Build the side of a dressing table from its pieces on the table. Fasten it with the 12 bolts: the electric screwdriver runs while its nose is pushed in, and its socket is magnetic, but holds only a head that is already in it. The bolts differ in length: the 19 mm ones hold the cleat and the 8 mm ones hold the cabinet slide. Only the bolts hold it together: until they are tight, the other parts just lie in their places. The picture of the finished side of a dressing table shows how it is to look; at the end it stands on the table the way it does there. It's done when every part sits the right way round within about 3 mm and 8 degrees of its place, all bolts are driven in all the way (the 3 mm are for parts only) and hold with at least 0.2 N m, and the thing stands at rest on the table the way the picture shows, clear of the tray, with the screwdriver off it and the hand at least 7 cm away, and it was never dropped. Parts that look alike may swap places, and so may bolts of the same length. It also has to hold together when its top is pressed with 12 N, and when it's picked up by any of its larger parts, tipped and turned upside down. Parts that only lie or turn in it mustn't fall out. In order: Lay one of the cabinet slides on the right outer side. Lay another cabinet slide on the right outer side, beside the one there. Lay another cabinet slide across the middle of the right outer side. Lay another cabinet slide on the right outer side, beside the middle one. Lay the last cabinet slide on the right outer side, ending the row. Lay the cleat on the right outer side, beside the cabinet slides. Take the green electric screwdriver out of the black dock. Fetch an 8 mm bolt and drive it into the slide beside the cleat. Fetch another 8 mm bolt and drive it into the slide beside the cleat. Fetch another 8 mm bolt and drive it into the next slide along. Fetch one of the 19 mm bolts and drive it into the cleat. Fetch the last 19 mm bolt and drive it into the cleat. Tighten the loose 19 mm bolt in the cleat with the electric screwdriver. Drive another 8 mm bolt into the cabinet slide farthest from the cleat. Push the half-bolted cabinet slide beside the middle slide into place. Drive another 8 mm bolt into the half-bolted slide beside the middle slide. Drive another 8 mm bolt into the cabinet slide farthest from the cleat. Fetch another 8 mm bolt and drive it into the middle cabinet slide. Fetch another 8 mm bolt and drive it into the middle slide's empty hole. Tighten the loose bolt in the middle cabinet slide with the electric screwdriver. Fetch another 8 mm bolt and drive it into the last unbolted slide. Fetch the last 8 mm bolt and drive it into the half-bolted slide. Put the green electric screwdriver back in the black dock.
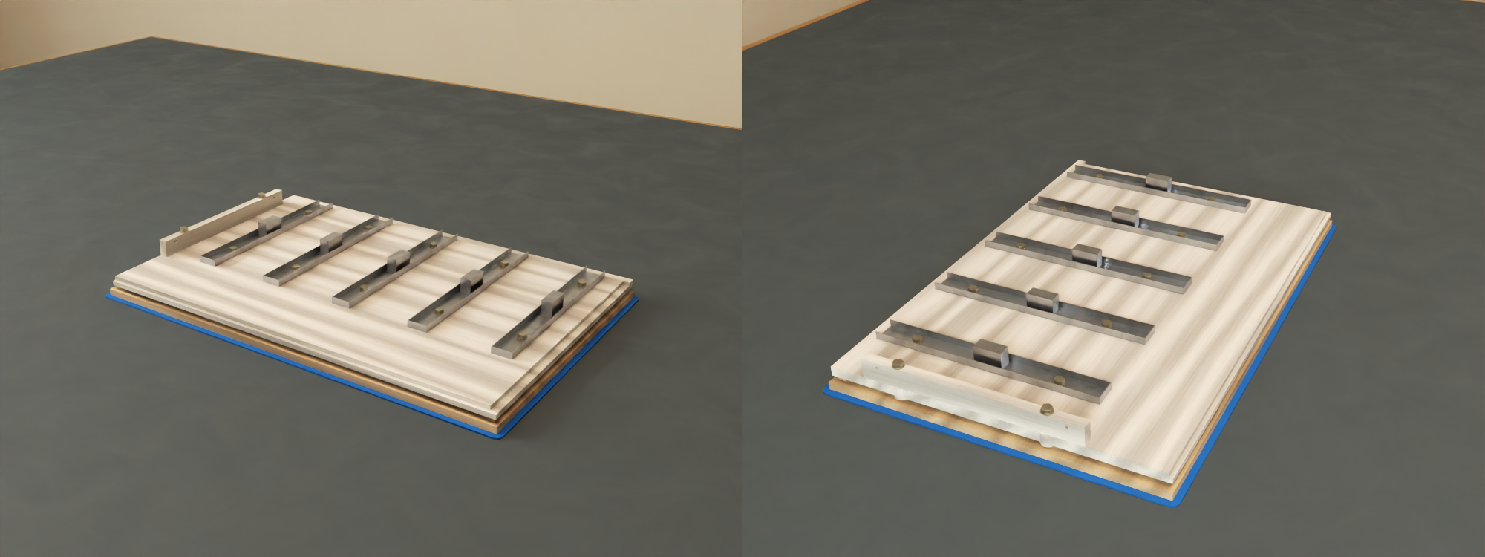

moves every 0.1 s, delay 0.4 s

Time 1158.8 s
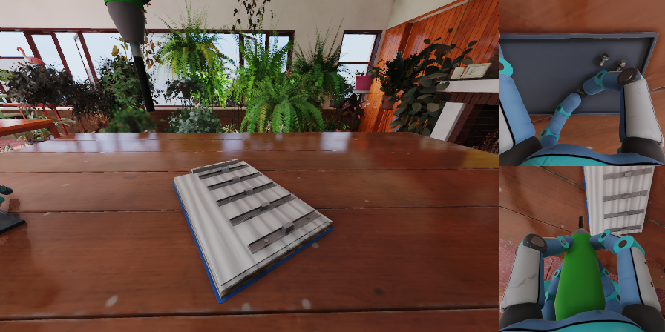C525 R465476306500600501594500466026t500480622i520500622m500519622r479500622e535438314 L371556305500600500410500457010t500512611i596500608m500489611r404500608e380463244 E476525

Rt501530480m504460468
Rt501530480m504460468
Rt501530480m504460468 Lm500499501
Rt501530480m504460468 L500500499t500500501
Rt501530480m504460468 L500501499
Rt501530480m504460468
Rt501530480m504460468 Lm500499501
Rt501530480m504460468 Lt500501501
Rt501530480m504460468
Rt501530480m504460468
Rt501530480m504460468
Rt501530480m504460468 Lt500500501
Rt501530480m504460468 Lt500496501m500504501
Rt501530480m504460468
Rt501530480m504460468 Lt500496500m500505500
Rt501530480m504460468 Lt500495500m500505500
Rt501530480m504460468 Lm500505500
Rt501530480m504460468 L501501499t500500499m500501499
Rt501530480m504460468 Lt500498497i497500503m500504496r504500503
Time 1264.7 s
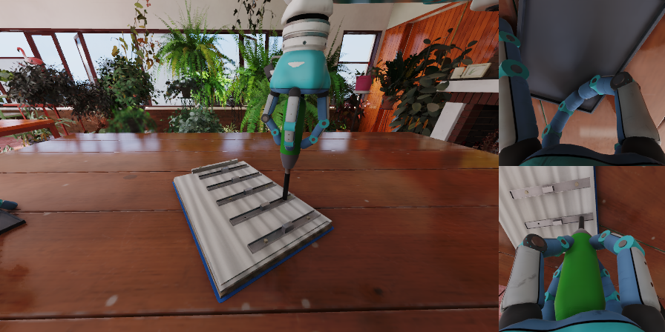C525 R516521319499600501594501466026t500480622i520500622m500519622r480500622e588463323 L361556299500600500575500434000t500505610i587500616m500494610r412500615e370485229 E476525

Rt501530479i460499466m504461468r538499469 Li497500502
Rt501530479i460499466m504461468r538499469
Rt501530479i460499466m504461468r538499469 Li498500501
Rt501530479i460499466m504461468r538499469
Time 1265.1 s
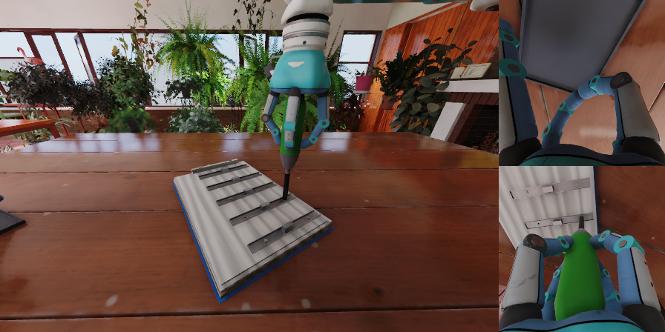C525 R516521319499600501594501465026t500480622i520500622m500519622r480500622e588463323 L360550298500600500575500434000t500505611i586500617m500494611r414500617e368482227 E476525

Rt501530479i460499466m504461468r538499469 Li499500500
Rt501530479i460499466m504461468r538499469 Li498500501
Rt501530479i460499466m504461468r538499469 Li497500502
R501502499t501530479i460499466m504461468r538499469 Li496500502
Rt501530479i460499466m504461468r538499469 Li497500501
Rt501530479i460499466m504461468r538499469 Li499500500
Rt501530479i460499466m504461468r538499469 Li498500501
Rt501530479i460499466m504461468r538499469 Li497500501
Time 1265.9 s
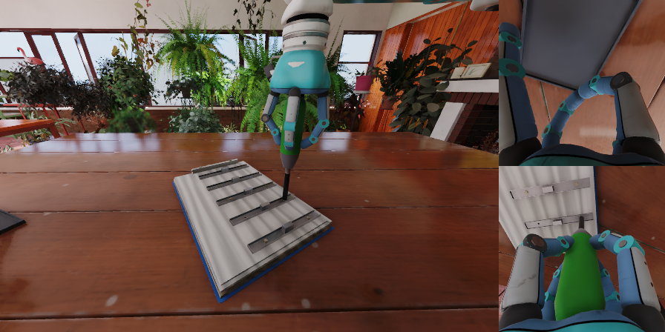C525 R516521319499600501594501465026t500480622i520500622m500519622r480500622e588463323 L360549298500600500575500434000t500505611i581500619m500494611r415500618e368481227 E476525

Rt501530479i460499466m504461468r538499469
Rt501530479i460499466m504461468r538499469
Rt501530479i460499466m504461468r538499469
Rt501530479i460499466m504461468r538499469
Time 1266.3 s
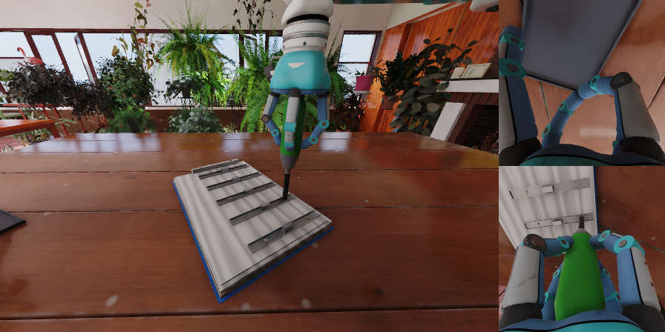C525 R516521319499600501594501466026t500480622i520500622m500519622r480500622e588463323 L360549298500600500575500434000t500505611i578500621m500494611r415500618e368481227 E476525

Rt501530479i460499466m504461468r538499469
Rt501530479i460499466m504461468r538499469
Rt501530479i460499466m504461468r538499469
R500502499t501530479i460499466m504461468r538499469
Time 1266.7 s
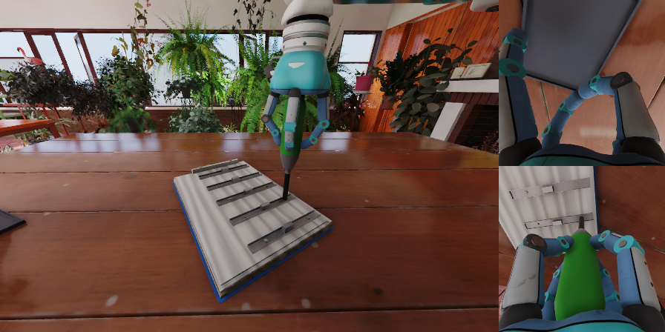C525 R516521319499600501594501466026t500480622i520500622m500519622r480500622e588463323 L360549298500600500575500434000t500505611i575500622m500494611r415500618e368481227 E476525

R501503499t501530479i460499466m504461468r538499469
Rt501530479i460499466m504461468r538499469
Rt501530479i460499466m504461468r538499469
Rt501530479i460499466m504461468r538499469
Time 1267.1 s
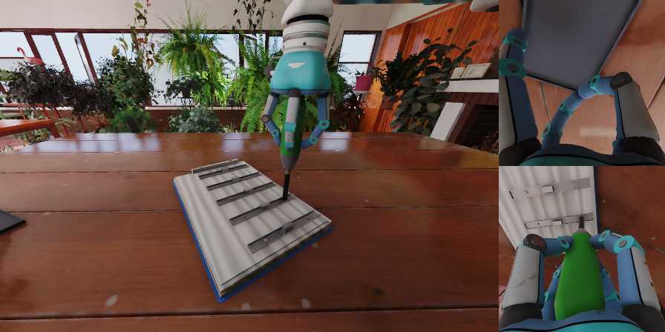C525 R516521319499600501594501466026t500480622i520500622m500519622r480500622e588463323 L360549298500600500575500434000t500505611i575500622m500494611r415500618e368481227 E476525

Rt501530479i460499466m504461468r538499469
Rt501530479i460499466m504461468r538499469
Rt501530479i460499466m505461468r538499469
Rt501530479i460499466m505461468r538499469
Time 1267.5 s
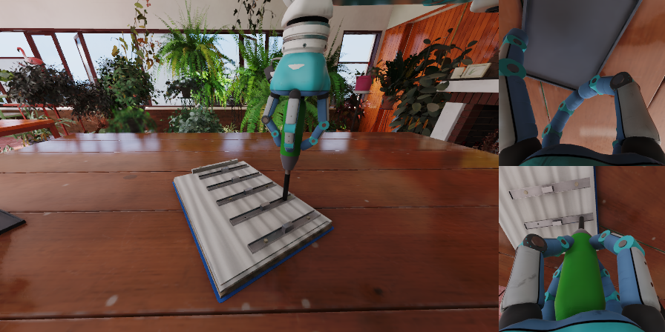C525 R516521319499600501594501466026t500480622i520500622m500519622r480500622e588464323 L360549298500600500575500434000t500505611i575500622m500494611r415500618e368481227 E476525

Rt501530479i460499466m505461468r538499469
Rt501530479i460499466m505461468r538499469
Rt501530479i460499466m505461468r538499469
Rt501530479i460499466m505461468r538499469
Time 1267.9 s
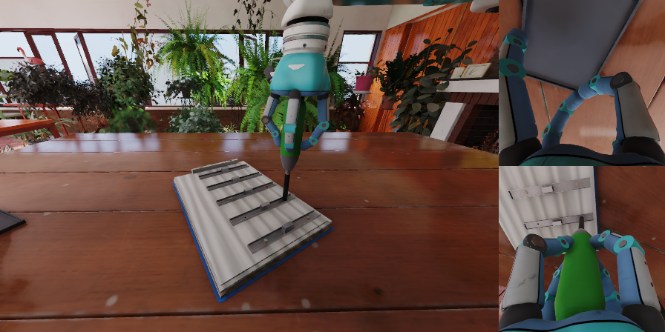C525 R516521319499600501594501466026t500480622i520500622m500519622r480500622e588464323 L360549298500600500575500434000t500505611i575500622m500494611r415500618e368481227 E476525

Rt501530479i460499466m505461468r538499469
Rt501530479i460499466m505461468r538499469 Lm500510492
Rt501530479i460499466m505461468r538499469
Rt501530479i460499466m505461468r538499469
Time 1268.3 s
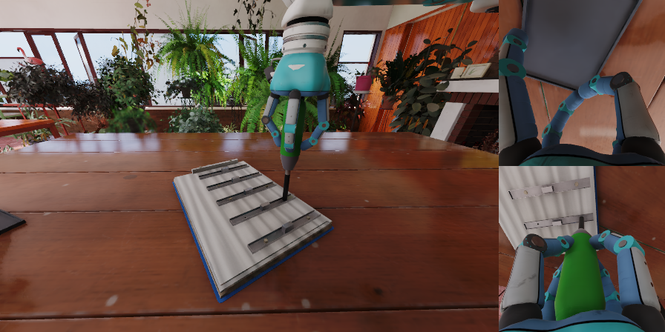C525 R516521319499600501594501466026t500480622i520500622m500519622r480500622e588464323 L360549298500600500575500434000t500505611i575500622m500494611r415500618e368481227 E476525

Rt501530479i460499466m505461468r538499469
Rt501530479i460499466m505461468r538499469
Rt501530479i460499466m505461468r538499469
Rt501530479i460499466m505461468r538499469
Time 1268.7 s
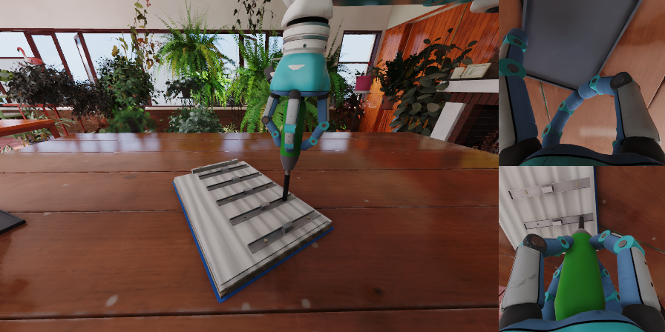C525 R516521319499600501594501466026t500480622i520500622m500519622r480500622e588464323 L360549298500600500575500434000t500505611i575500622m500494611r415500618e368481227 E476525

Rt501530479i460499466m505461468r538499469
Rt501530479i460499466m505461468r538499469
Rt501530479i460499466m505461468r538499469
Rt501530479i460499466m505461468r538499469
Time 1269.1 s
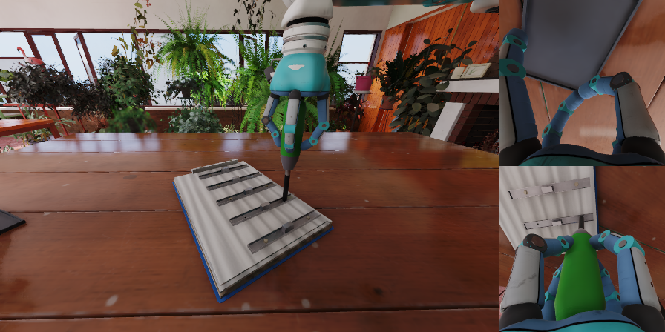C525 R516521319499600501594501466026t500480622i520500622m500519622r480500622e588464323 L360549298500600500575500434000t500505611i575500622m500494611r415500618e368481227 E476525

Rt501530479i460499466m505461468r538499469
R500499499t501530479i460499466m505461468r538499469 L501494499
R500496499t501530479i460499466m505461468r538499469 L501485499
R501492498t501530479i460499466m505461468r538499469 L502477500500499499500
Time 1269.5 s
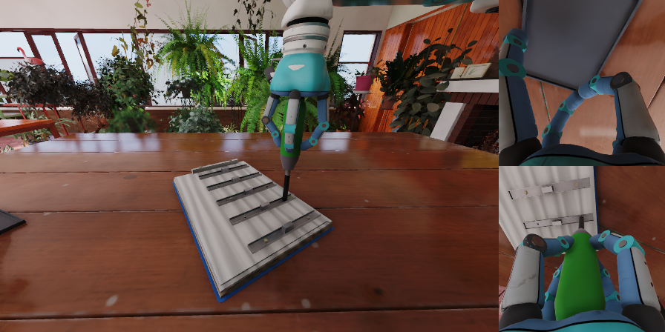C525 R516521319499600501594501465026t500480622i520500622m500519622r480500622e588464323 L360549298500600500575500434000t500505611i575500622m500494611r415500618e368481227 E476525

R501488498t501530479i460499465m505461467r538499469 L507473499501496497500
R500482499t501530479i460499466m505461468r538499469 L513474498502490494500
R500475499t501530479i460499465m505461467r538499469 L521481499503483490500
R497468498t501530479i459499465m505461467r538499469 L527488500503477486500
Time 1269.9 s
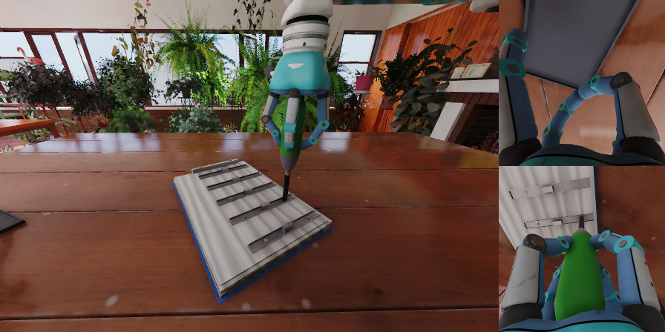C525 R516521319499600501594501465026t500480622i520500622m500519622r480500622e588463323 L360546298500600500575500434000t500505611i575500622m500494611r415500618e368480227 E476525

R490464496t501530479i460499465m505461467r538499469 L530492500503475483500
R480464494t501530479i460499466m505461468r538499469 L531492499502475482500
R468467492t501530479i460499466m505461468r538499469 L532493499500476482500
R461471490t501530479i459499465m505461468r538499469 L532492499498477481500
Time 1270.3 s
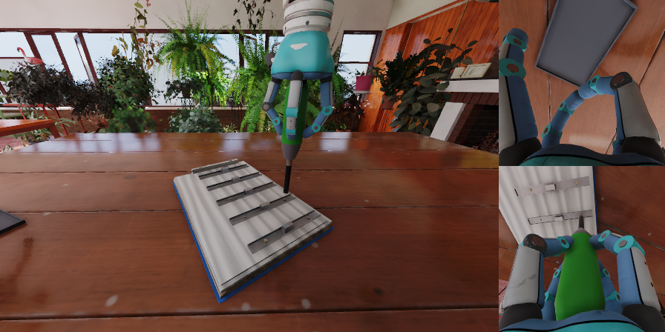C525 R516514318499600501594501466026t500480622i520500622m500519622r480500622e588460323 L366536298509600504584495446000t500505611i575500622m500494611r415500618e366476224 E476525

R458473490t501530479i459499465m505461468r538499469 L532492499497477481500
R457473489t501530479i460499465m505461467r538499469 L532492498496477480500
R458473489t501530479i460499466m505461468r538499469e455483495 L533492499494478479500
R459474489500500500500t501530479i460499465m505461467r538499469 L532493500493479479500
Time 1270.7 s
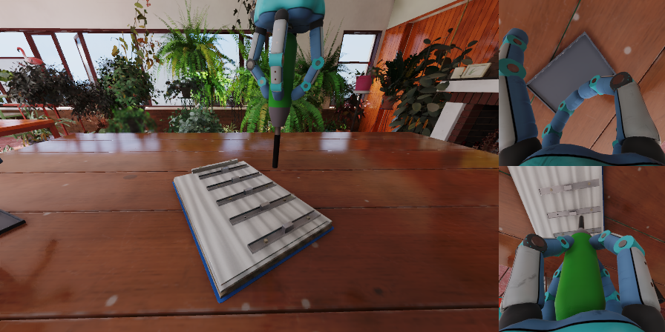C525 R507500316499600501594501465026t500480622i520500622m500519622r480500622e579454324 L380534299531594514594472480000t500505611i575500622m500494611r415500618e364478219 E476525

R459474489t501530479i459499465m505461468r538499469 L532493500492480479500
R461475489t501530479i459499465m505461468r538499469 L532493499491481478500
R465478491t501530479i460499465m505461468r538499469 L533492499490483477500
R472482492t501530479i460499465m505461467r538499469 L533492499489484477500
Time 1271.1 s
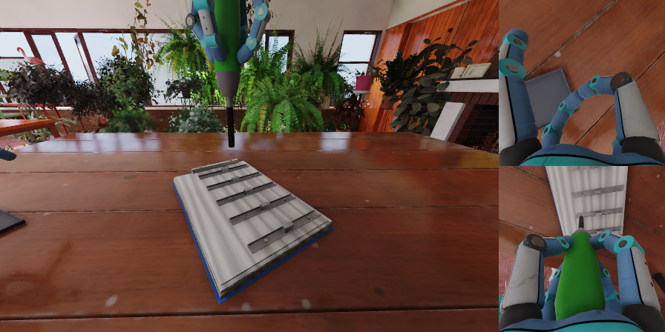C525 R488489312500600501594501465026t500480622i520500622m500519622r480500622e559447324 L395530299551583523582445514000t500505611i575500622m500494611r415500618e363481215 E476525

R481487494t501530479i459499465m505461468r538499469 L532493500488485478500
R489490496500499500500t501530479i459499465m505461468r538499469 L533493500487486477500
R495494498t501530479i459499465m505461468r538499469 L533493500487487476500
Rt501530479i460499465m505461468r538499469 L532493500486488476500
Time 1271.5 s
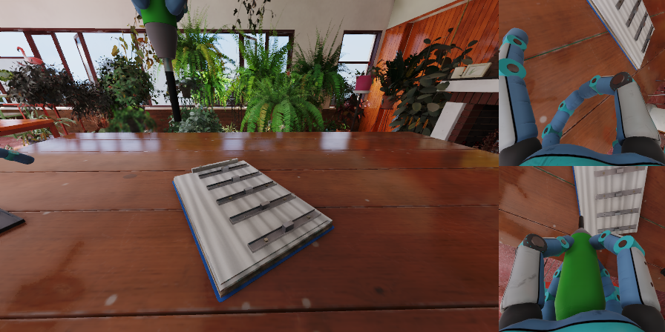C525 R471478307500600500594500466026t500480622i520500622m500519622r480500622e541441318 L410527300569566531552426543000t500505611i575500622m500494611r415500618e363485212 E476525

Rt501530479i460499465m505461468r538499469 L532493500485490476500
Rt501530479i459499465m505461468r538499469 L533493500485492475500
Rt501530479i459499465m505461468r538499469 L533494500484493475500
Rt501530479i459499465m505461468r538499469 L533493500484495475500
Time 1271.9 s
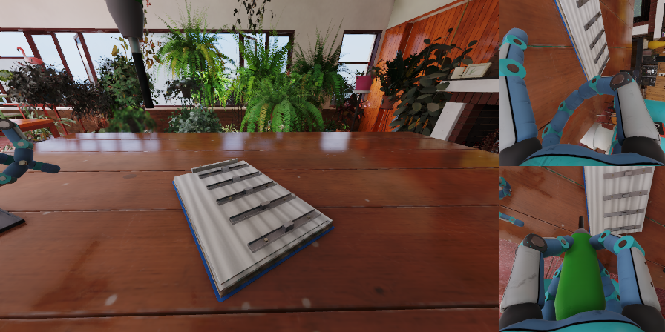C525 R465475306500600500594500466026t500480622i520500622m500519622r480500622e535439315 L424524300581545536513425565000t500505611i575500622m500494611r415500618e364492211 E476525

Rt501530479i460499465m505461468r538499469 L532493500485497476500
Rt501530479i460499465m505461468r538499469 L530494501487498479500
Rt501530479i459499465m505461468r538499469 L526495502490499485500
Rt501530479i459499465m505461468r538499469 L524496504494500491500
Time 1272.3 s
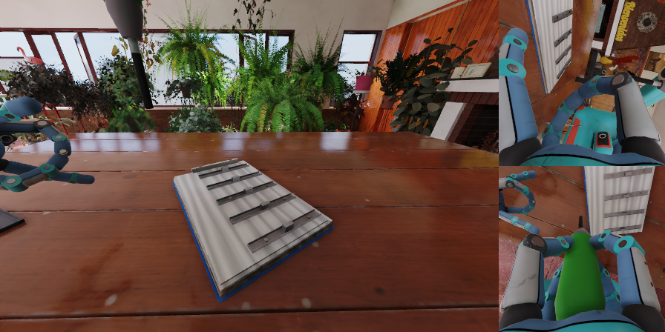C525 R465475306500600500594500466026t500480622i520500622m500519622r480500622e535439315 L439521301589522540477445580000t500505611i575500622m500494611r415500618e367501212 E476525

Rt501530479i459499465m505461468r538499469 L525497507497500496500
Rt501530479i460499465m505461468r538499469 L524497509e509500517
Rt501530479i460499465m505461468r538499469 L520497508
Rt501530479i459499465m505461468r538499469 L514498505
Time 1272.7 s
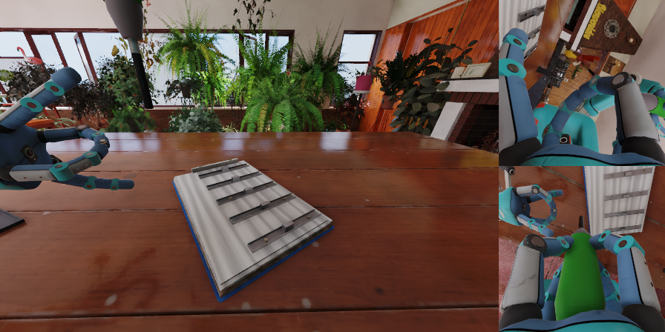C525 R465475306500600500594500466026t500480622i520500622m500519622r480500622e535439315 L452518302591501541461472588000t500505611i575500622m500494611r415500618e372511215 E476525

Rt501530479i459499465m505461468r538499469 L507499501
Rt501530479i459499465m505461468r538499469
Rt501530479i460499465m505461467r538499469 L500499499
Rt501530479i460499465m505461467r538499469
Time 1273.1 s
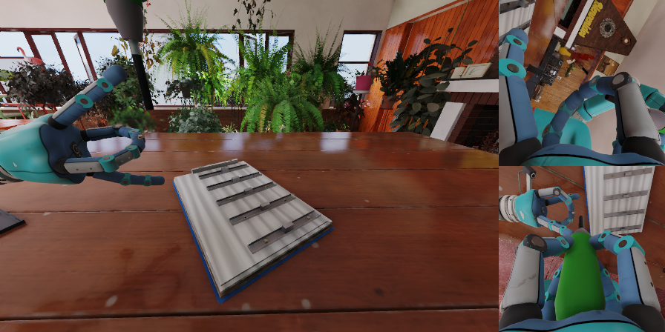C525 R465475306500600500594500466026t500480622i520500622m500519622r480500622e535440315 L461517306591499541460476589000t500505611i575500622m500494611r415500618e376512222 E476525

Rt501530479i459499465m505461468r538499469
Rt501530479i459499465m505461468r538499469
Rt501530479i459499465m505461468r538499469
Rt501530479i460499465m505461468r538499469
Rt501530479i460499465m505461468r538499469
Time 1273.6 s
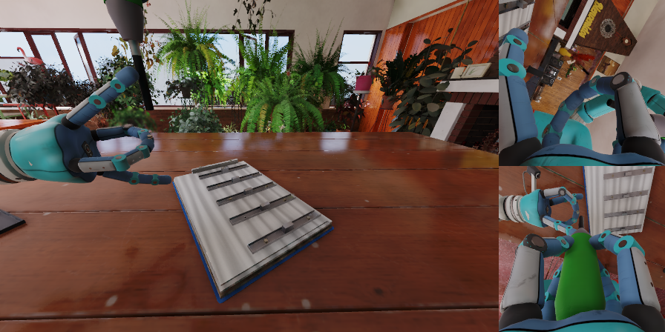C525 R465475306500600500594500466026t500480622i520500622m500519622r480500622e535440315 L463518307591499541460476588000t500505611i575500622m500494611r415500618e377513223 E476525

Rt501530479i459499465m505461468r538499469
Rt501530479i459499465m505461468r538499469
Rt501530479i459499465m505461468r538499469
Rt501530479i460499465m505461468r538499469
Rt501530479i460499465m505461468r538499469
Rt501530479i459499465m505461468r538499469
Rt501530479i459499465m505461468r538499469
Rt501530479i459499465m505461468r538499469
Rt501530479i460499465m505461468r538499469
Rt501530479i460499465m505461468r538499469
Rt501530479i459499465m505461468r538499469
Rt501530479i459499465m505461468r538499469
Rt501530479i459499465m505461468r538499469
Rt501530479i460499465m505461468r538499469
Rt501530479i460499465m505461468r538499469
Rt501530479i459499465m505461468r538499469
Rt501530479i459499465m505461468r538499469
Rt501530479i459499465m505461468r538499469
Rt501530479i460499465m505461468r538499469
Rt501530479i460499465m505461468r538499469
Rt501530479i459499465m505461468r538499469
Rt501530479i459499465m505461468r538499469
Rt501530479i459499465m505461468r538499469
Rt501530479i460499465m505461468r538499469
Rt501530479i460499465m505461468r538499469
Rt501530479i459499465m505461468r538499469
Rt501530479i459499465m505461468r538499469
Rt501530479i459499465m505461468r538499469
Rt501530479i460499465m505461468r538499469
Rt501530479i460499465m505461468r538499469 L500495499
R501497499501498500500t501530479i459499465m505461468r538499469 L500490499
R501497499501497500500t501530479i459499465m505461468r538499469 L500488499
R501497499500498500500t501530479i459499465m505461468r538499469 L500488499
R500498499t501530479i460499465m505461468r538499469 L501491499
Rt501530479i460499465m505461468r538499469 L501495499
Rt501530479i459499465m505461468r538499469
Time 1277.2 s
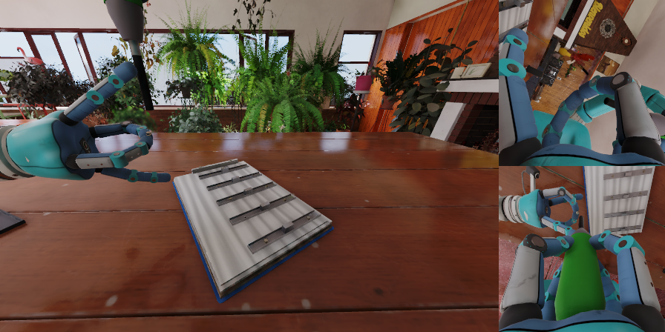C525 R465475306500600501595500467026t500480622i520500622m500519622r480500622e535440315 L463516307591499541460476588000t500505611i575500622m500494611r415500618e376511223 E476525

Rt501530479i459499465m505461468r538499469
Rt501530479i459499465m505461468r538499469
Rt501530479i460499465m505461468r538499469
Rt501530479i460499465m505461468r538499469
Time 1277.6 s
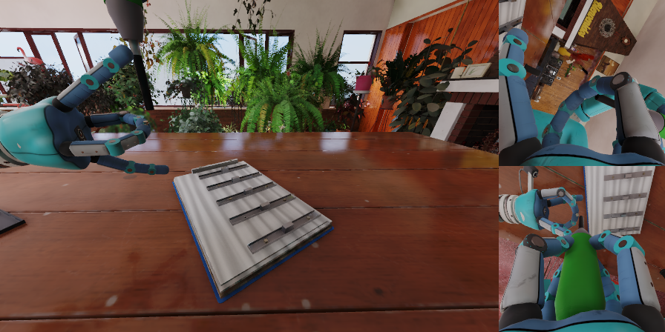C525 R465475306500600501595500469026t500480622i520500622m500519622r480500622e535440315 L463513307591499541460476589000t500505611i575500622m500494611r415500618e375510224 E476525

Rt501530479i459499465m505461468r538499469
Rt501530479i459499465m505461468r538499469
Rt501530479i459499465m505461468r538499469
Rt501530479i460499465m505461468r538499469
Rt501530479i460499465m505461468r538499469
Rt501530479i459499465m505461468r538499469
Rt501530479i459499465m505461468r538499469
Rt501530479i459499465m505461468r538499469
Rt501530479i460499465m505461468r538499469
Rt501530479i460499465m505461468r538499469
Rt501530479i459499465m505461468r538499469
Rt501530479i459499465m505461468r538499469
Rt501530479i459499465m505461468r538499469
Rt501530479i460499465m505461468r538499469
Rt501530479i460499465m505461468r538499469
Rt501530479i459499465m505461468r538499469
Rt501530479i459499465m505461468r538499469
Rt501530479i459499465m505461468r538499469
Rt501530479i460499465m505461468r538499469
Rt501530479i460499465m505461468r538499469
Rt501530479i459499465m505461468r538499469
Rt501530479i459499465m505461468r538499469
Rt501530479i459499465m505461468r538499469
Rt501530479i460499465m505461468r538499469
Rt501530479i460499465m505461468r538499469
Rt501530479i459499465m505461468r538499469
Rt501530479i459499465m505461468r538499469
Rt501530479i459499465m505461468r538499469
Rt501530479i460499465m505461468r538499469
Rt501530479i460499465m505461468r538499469 L501497499
Rt501530479i459499465m505461468r538499469 L504494500
Rt501530479i459499465m505461468r538499469 L506492501
Rt501530479i459499465m505461468r538499469 L506492500
Rt501530479i460499465m505461468r538499469 L504493500
Rt501530479i460499465m505461468r538499469 L502493499t500494496
Rt501530479i459499465m505461468r538499469 L501494499
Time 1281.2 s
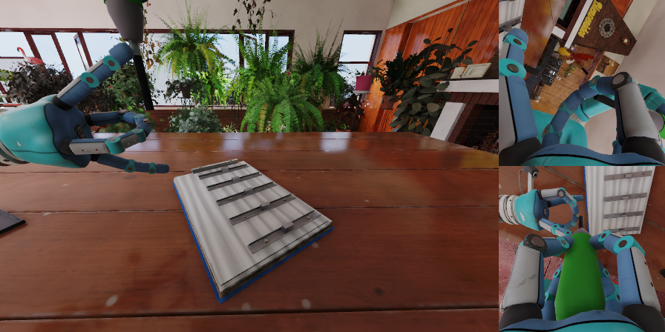C525 R465475306500600501595500469026t500480622i520500622m500519622r480500622e535440315 L463512307591499541460476588000t500505611i575500622m500494611r415500618e375509224 E476525

Rt501530479i459499465m505461468r538499469
Rt501530479i459499465m505461468r538499469 L500497500
Rt501530479i459499465m505461468r538499469 L500497500
Rt501530479i460499465m505461467r538499469 L501497500m500511491
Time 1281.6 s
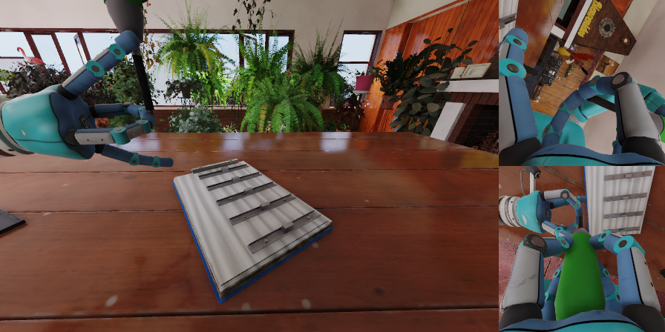C525 R465475306500600501595500469026t500480622i520500622m500519622r480500622e535440315 L465509307591499541460476589000t500505611i575500622m500494611r415500618e375507226 E476525

Rt501530480i460499466m505461468r538499470
Rt501530480i460499466m505461468r538499470 L501497499
Rt501530479i459499465m505461468r538499469
Rt501530479i459499465m505461468r538499469
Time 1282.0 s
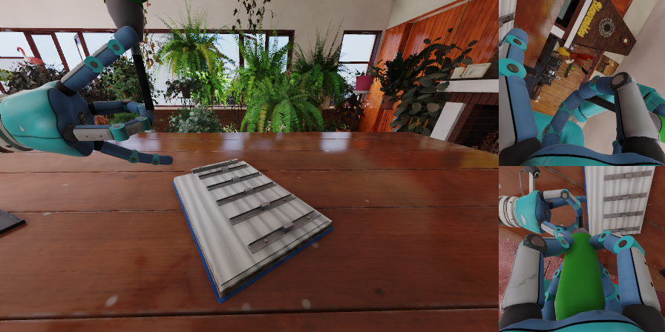C525 R465475306500600501595500469026t500480622i520500622m500519622r480500622e534440315 L465509308591499541460476589000t500505611i575500622m500494611r415500618e375507226 E476525

Rt501530479i460499465m505461468r538499469
Rt501530479i460499466m505461468r538499469
Rt501530480i460499466m505461468r538499470
Rt501530479i460499465m505461467r538499469
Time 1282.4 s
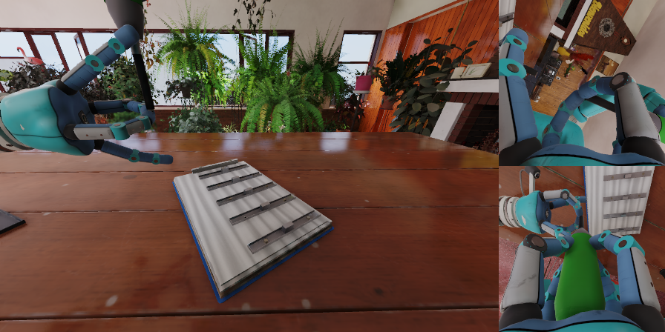C525 R465475306500600501595500469026t500480622i520500622m500519622r480500622e534440315 L465509308591499541460476588000t500505611i575500622m500494611r415500618e375507226 E476525

Rt501530479i459499465m505461468r538499469
Rt501530479i460499465m505461468r538499469
Rt501530479i460499466m505461468r538499469
Rt501530480i460499466m505461468r538499470
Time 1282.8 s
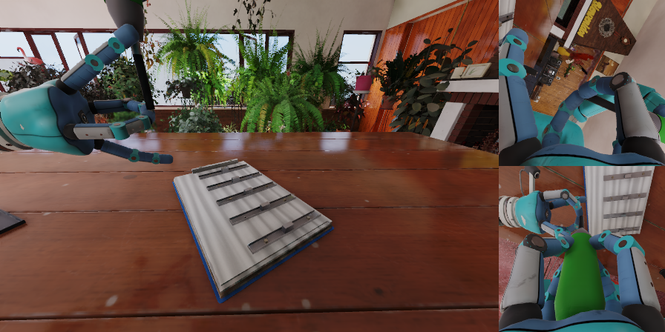C525 R465475306500600501595500469026t500480622i520500622m500519622r480500622e534440315 L465508308591499541460476588000t500505611i575500622m500494611r415500618e375507226 E476525

Rt501530479i460499465m505461467r538499469 Lt500494495
Rt501530479i459499465m505461468r538499469 Lt500495496m500510493
Rt501530479i460499465m505461468r538499469 Lt500497497m500507494
Rt501530479i460499466m505461468r538499469 L501498498t500498498m500506496
Rt501530480i460499466m505461468r538499470 Lt500498499i503500499m500504497r499500499
Rt501530479i459499465m505461468r538499469 L501498498t500499499i505500498r498500498
Rt501530479i459499465m505461468r538499469 Li507500496m500503498r497500498
Rt501530479i459499465m505461468r538499469 L501497498i508500496m500502498r498500499
Rt501530479i460499465m505461467r538499469 Lt500499500i508500495r499500499
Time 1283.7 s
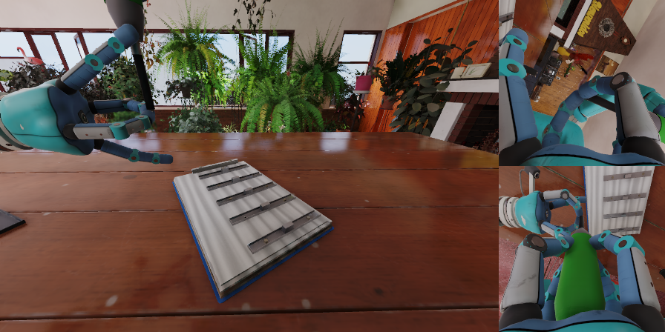C525 R465475306500600501595500469026t500480622i520500622m500519622r480500622e534440315 L465508307591499541460476588000t500505611i575500622m500494611r415500618e375507226 E476525

Rt501530479i460499465m505461467r538499469 Li507500496m500501499r496500497
Rt501530479i459499465m505461468r538499469 Li505500496r495500496
Rt501530479i459499465m505461468r538499469 Li504500497
Rt501530479i460499465m505461468r538499469 L501500499i503500498r496500496
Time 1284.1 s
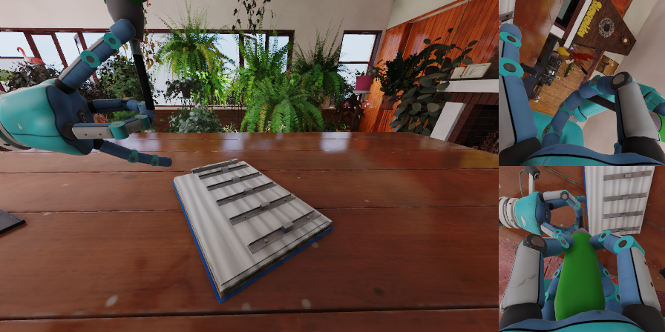C525 R465475306500600501595500469026t500480622i520500622m500519622r480500622e534440315 L465508307591499541460476588000t500505611i582500619m500494611r412500615e375507226 E476525

Rt501530479i460499465m505461468r538499469 L500502500i503500498
Rt501530479i459499465m505461468r538499469 L500503500r497500497
Rt501530479i459499465m505461468r538499469 L500504500
Rt501530479i460499465m505461468r538499469 L500505500i501500499
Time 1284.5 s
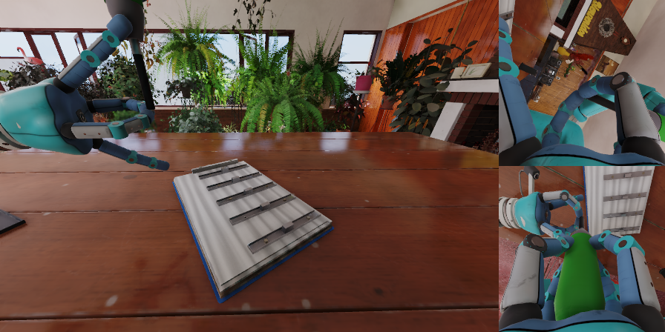C525 R465475306501600500595500469026t500480622i520500622m500519622r480500622e534440315 L465508307591499541460476588000t500505611i589500614m500493611r410500614e375507226 E476525

Rt501530479i460499465m505461468r538499469 L500506500m500501500
Rt501530479i459499465m505461468r538499469 L501505500m500501500
Rt501530479i459499465m505461468r538499469
Rt501530479i459499465m505461468r538499469 L500499499r496500496
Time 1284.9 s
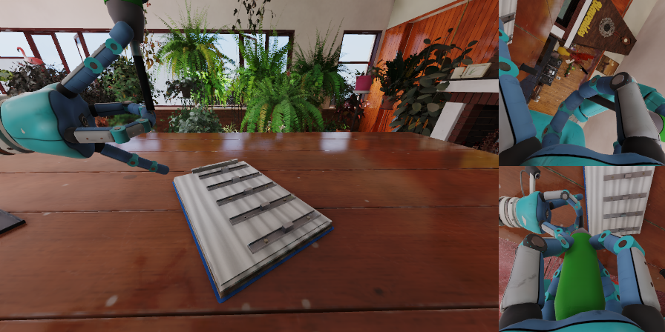C525 R465476306500600501595500469026t500480622i520500622m500519622r480500622e534440315 L465510307591499541460476588000t500505611i592500612m500493611r410500614e376508226 E476525

Rt501530479i459499465m505461468r538499469
Rt501530479i460499465m505461468r538499469
Rt501530479i460499465m505461468r538499469
Rt501530479i459499465m505461468r538499469
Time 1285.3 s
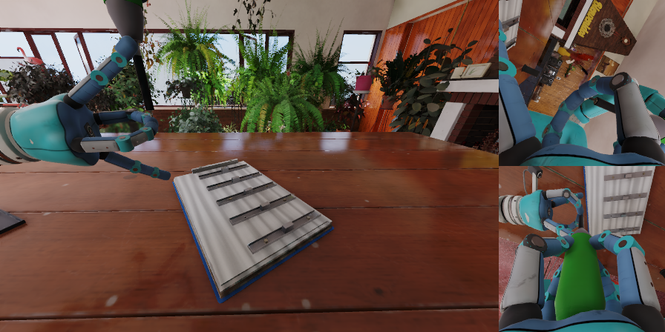C525 R465475306500600501595500469026t500480622i520500622m500519622r480500622e535440315 L465512308591499541460476588000t500505611i593500612m500494611r410500614e376509226 E476525

Rt501530479i459499465m505461468r538499469
Rt501530479i459499465m505461468r538499469
Rt501530479i459499465m505461468r538499469 L494498496t500501500i501500499m500500499
Rt501530479i459499465m505461468r538499469 L484498491t500504500i502500498m500497500r495500496
Rt501530479i460499465m505461468r538499469 L473498486501500502500t500506500i503500497m500494501
Rt501530479i460499465m505461468r538499469 L463499482502500505500t500506500i503500498m500494501r495500495
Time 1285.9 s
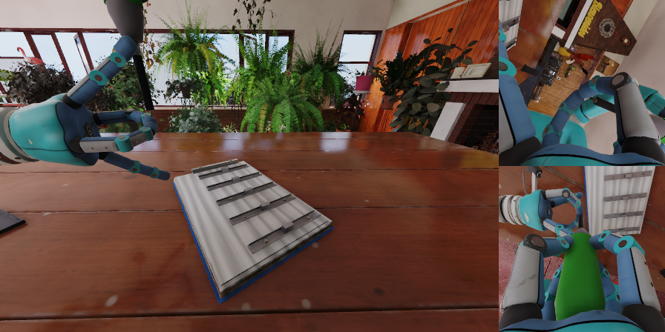C525 R465475306500600501595500469026t500480622i520500622m500519622r480500622e535440315 L465512308591499541460476588000t500505611i593500611m500494611r410500614e376509226 E476525

R506502498t501530479i459499465m505461468r538499469 L459497479504501513500
R514508498t501530479i459499465m505461468r538499469 L459496477507502524500r497500497
R524515498500501500500t501530479i459499465m505461468r538499469 L461495478509504530500r498500498
R533521498t501530479i459499465m505461468r538499469 L461495478509506531500r498500498
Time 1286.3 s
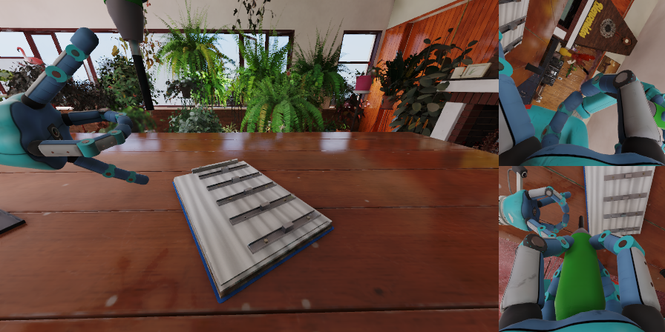C525 R465475306500600501595500469026t500480622i520500622m500519622r480500622e535440315 L456512303591501541461474588005t500509611i595500609m500491611r407500611e373508220 E476525

R538525497500501500500t501530479i459499465m505461468r538499469 L461495478507508530500
R540528497500502501500t501530479i459499465m505461468r538499469 L460495477507510531500r498500498
R538528497t501530479i459499465m505461468r538499469 L461495478506511530500r498500498
R536527498500501500500t501530479i459499465m505461468r538499469 L461495478505513529500r496500496
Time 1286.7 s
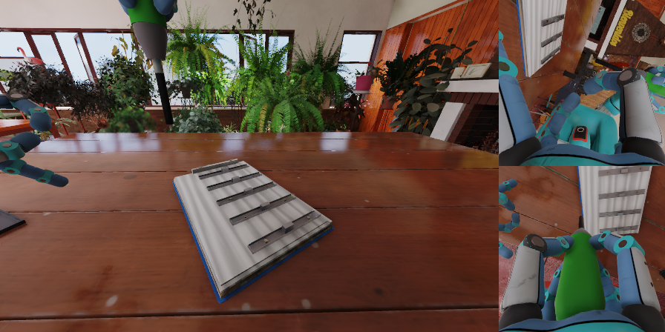C525 R472481306500600501595500468026t500480622i520500622m500519622r480500622e540442318 L438512294587530539478453586011t500512611i596500608m500488611r407500611e363490208 E476525

R529526498t501530479i459499465m505461468r538499469 L460495478504515529500e501472487
R519526498t501530479i459499465m505461468r538499469 L461495479503516529500
R509527499t501530479i459499465m505461468r538499470 L462495479501517528500
R503527499t501530479i459499465m505461468r538499470 L461496478500518527500
